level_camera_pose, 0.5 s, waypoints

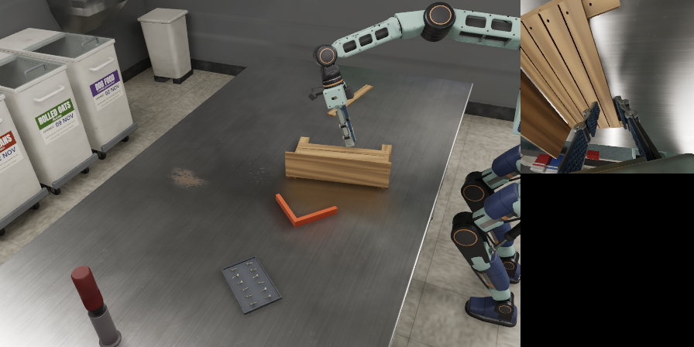R 244 803 1258, 28 91 -29, 28 22 94, 37. Base. Camera 859, -4 59 80, 100 6 0
R561701564528591471528522594037 B500500500

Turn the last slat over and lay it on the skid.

R571698596521587456574516566047
